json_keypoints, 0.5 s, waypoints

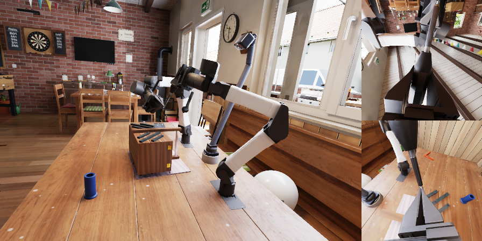R 301 19 321, -25 85 -45, 88 40 27, 1. L 254 49 433, 35 -92 16, 88 38 27, 34. Camera 474 923 483, -28 -93 -24, -96 27 7
{"right": {"points": [331.1, -83.3, 375.4, 291.8, 15.1, 318.1, 310.0, 23.4, 323.7]}, "left": {"points": [211.4, 160.1, 414.4, 277.6, 59.7, 440.5, 229.7, 39.0, 426.0]}}

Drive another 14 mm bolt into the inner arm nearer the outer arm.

{"right": {"points": [330.5, -83.2, 375.9, 290.8, 15.3, 319.0, 308.9, 23.6, 324.5]}, "left": {"points": [210.2, 160.7, 414.7, 271.6, 58.4, 439.8, 233.2, 41.8, 428.3]}}
